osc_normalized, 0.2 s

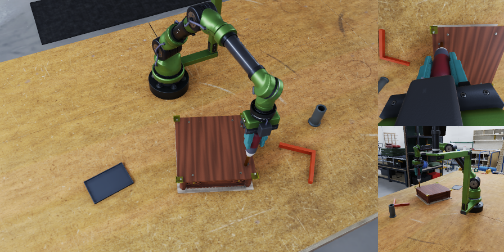R 515 75 231, 10 -6 -99, -19 -98 4, 33. Camera 943 -341 1097, -53 24 -81, 41 91 1

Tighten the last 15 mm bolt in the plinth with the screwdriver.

[0.000, 0.000, 0.000, 0.000, 0.000, 0.000, 0.51]
